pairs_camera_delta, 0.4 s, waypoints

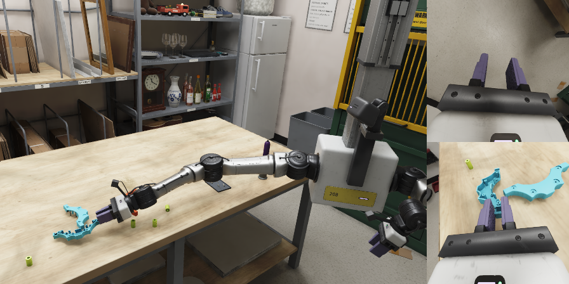R -414 276 1249, -89 38 -24, -39 -38 84, 15. L 546 354 1139, -46 75 48, 33 -36 87, 36. Base. Camera 834, 7 -92 -39

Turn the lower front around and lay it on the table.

R: position x=-33 y=-17 z=+36 rotation rx=-0.8 ry=+10.2 rz=+4.5 grip=-15 | L: position x=+0 y=+0 z=+0 rotation rx=+0.0 ry=-0.1 rz=+0.0 | base forward=+0 left=+0 turn_left=+0.0
